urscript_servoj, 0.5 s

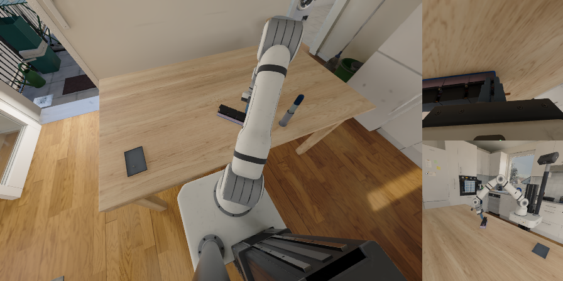R joints 36 47 95 3 61 12, 461 -284 802, -29 26 -92, -75 -66 5, 6. Torso joints 456. Base. Camera -13 126 1472, 48 -18 -86, -35 -94 0
servoj([0.6340, 0.8147, 1.6527, 0.0450, 1.0728, 0.2043])
rq_move(242)
set_torso([0.456])
set_base([0.000, 0.000, 0.0000])

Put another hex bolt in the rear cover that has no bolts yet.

servoj([0.6341, 0.8196, 1.6455, 0.0449, 1.0813, 0.2044])
rq_move(208)
